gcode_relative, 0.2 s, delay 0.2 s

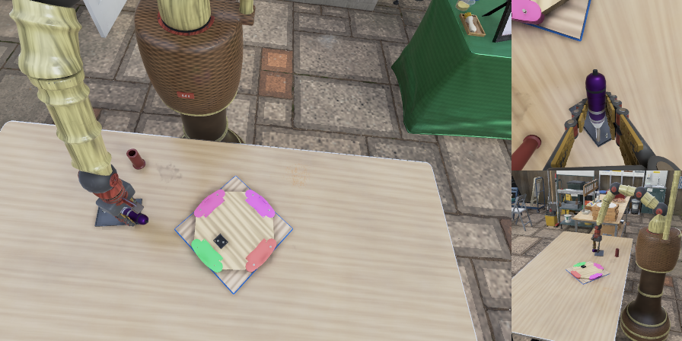R 618 -125 64, 4 -3 -100, 93 -36 5, 34. Base. Camera 858 241 959, -45 4 -89, -7 99 8

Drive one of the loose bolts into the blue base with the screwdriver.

G91 G1 X4.1 Y13.4 Z13.3 A3.4 B-1.0 C0.3 S20.5
